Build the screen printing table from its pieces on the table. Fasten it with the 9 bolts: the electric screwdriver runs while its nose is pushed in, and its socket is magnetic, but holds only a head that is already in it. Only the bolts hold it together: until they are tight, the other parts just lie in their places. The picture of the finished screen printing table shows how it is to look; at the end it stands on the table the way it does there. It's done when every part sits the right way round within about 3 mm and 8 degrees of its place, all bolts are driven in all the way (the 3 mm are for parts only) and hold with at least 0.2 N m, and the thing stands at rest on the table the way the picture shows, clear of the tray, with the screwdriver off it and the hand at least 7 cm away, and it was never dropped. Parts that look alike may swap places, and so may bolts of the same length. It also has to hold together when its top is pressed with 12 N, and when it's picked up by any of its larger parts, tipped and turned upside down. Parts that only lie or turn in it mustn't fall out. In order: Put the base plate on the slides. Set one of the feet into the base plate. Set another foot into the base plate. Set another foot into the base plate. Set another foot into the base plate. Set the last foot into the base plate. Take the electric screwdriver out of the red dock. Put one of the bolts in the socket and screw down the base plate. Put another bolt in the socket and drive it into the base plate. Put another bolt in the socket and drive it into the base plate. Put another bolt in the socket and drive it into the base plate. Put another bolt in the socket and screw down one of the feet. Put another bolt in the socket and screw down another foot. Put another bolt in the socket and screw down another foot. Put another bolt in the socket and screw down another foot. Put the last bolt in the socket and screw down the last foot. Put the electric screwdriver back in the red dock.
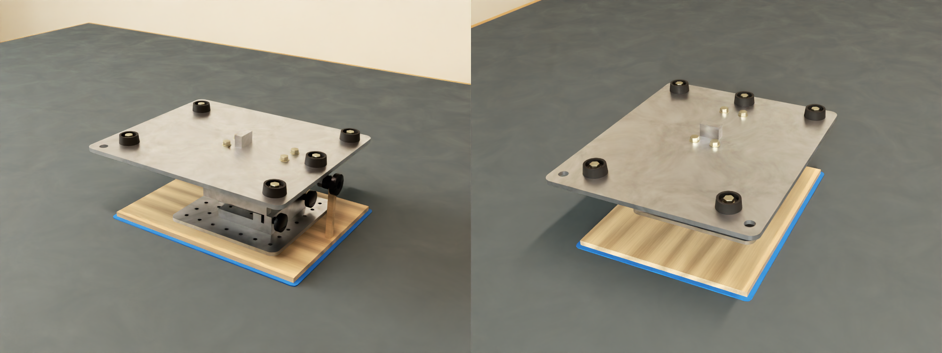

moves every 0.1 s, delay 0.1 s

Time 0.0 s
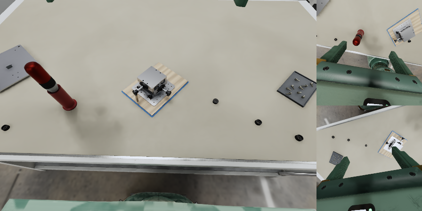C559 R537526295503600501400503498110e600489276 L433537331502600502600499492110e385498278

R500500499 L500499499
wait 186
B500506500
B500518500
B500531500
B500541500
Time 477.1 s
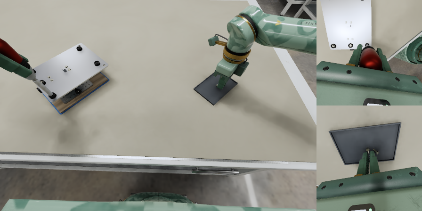C559 R551615338505600493563502578005e603540293 L419567316526595517551501414036e361532253

R499501501
R497499502 L499504500
R495499504
R494499505 L499505500
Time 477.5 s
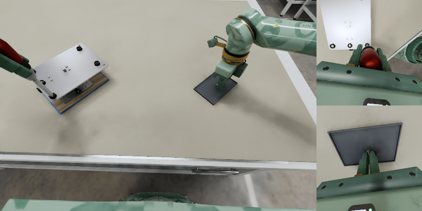C559 R551616338505600493563502578005e603541294 L419567316526595516551500414036e361533253

R494499505
R494499505
R494500505
R495500505 L500506501
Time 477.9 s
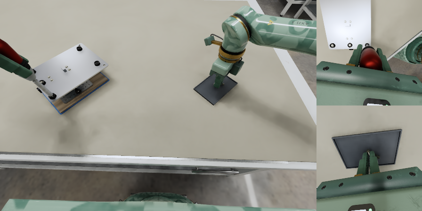C559 R548616340505600493563502578005e600541295 L419567316526595516551500414036e361533253

R496501503
R497502502
R499502502
R499502501
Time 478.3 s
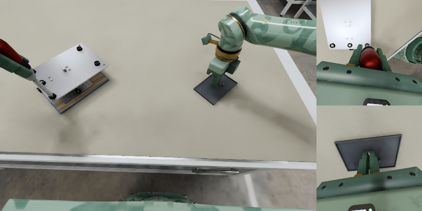C559 R547616342505600493563502578005e598541297 L419567316526595516551500414036e361533253

L499506500
R500500500500500500495 L499506500
hold
hold
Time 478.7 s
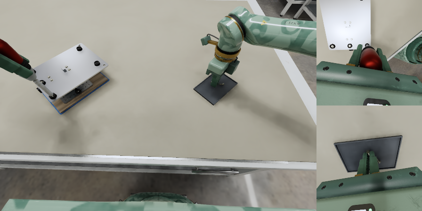C559 R546617342505600493563502578003e598542297 L419567316526595516551501414036e361533253

L499506501
hold
hold
hold
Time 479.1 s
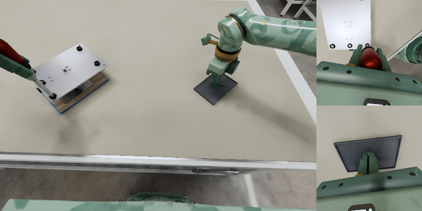C559 R547617342505600493563502578003e598542297 L420567316526595516551500414035e361533253

hold
L499507500
hold
hold
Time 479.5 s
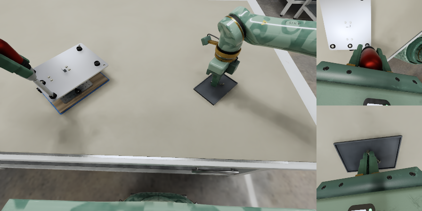C559 R547617342505600493563502578003e598542297 L420567316526595516551501414035e361533253

hold
hold
L499507501
hold
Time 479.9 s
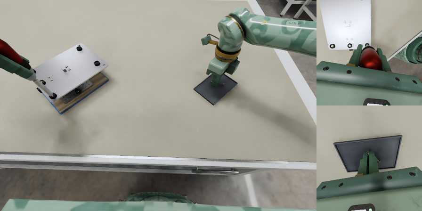C559 R547617342505600493563502578003e598542297 L419567316526595516551501414035e361533253

hold
hold
hold
hold
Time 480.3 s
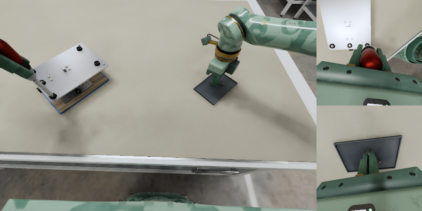C559 R547617342505600493563502578003e598542297 L419568316526595516551501414035e361533253

hold
hold
hold
hold
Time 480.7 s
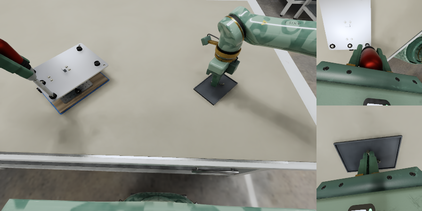C559 R547617342505600493563502578003e598542297 L419568316526595516551501414035e361533253

L499504501
L499501501
L500498501
L500497500
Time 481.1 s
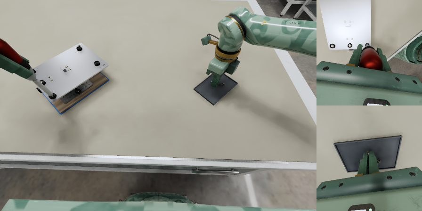C559 R547617342505600493563502578003e598542296 L419567316526595516551500414035e361533253

L500498500
hold
hold
hold
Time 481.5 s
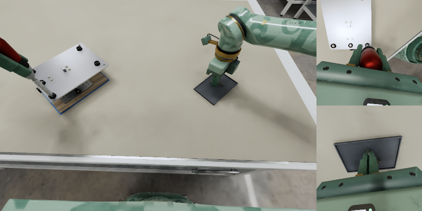C559 R547617342505600493563502578003e598541296 L419567316525595516551501414035e361532253

Re498491502 Le502524508
hold
hold
hold
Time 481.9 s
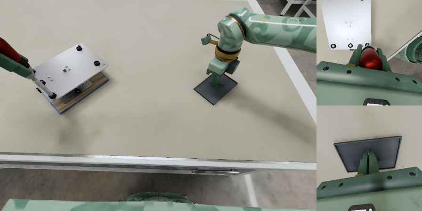C559 R547617342505600493563502578003e598539297 L420567316526595516550501414035e362537255

hold
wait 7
R500499499
R499494500 L500501499
R498488500 L500504499
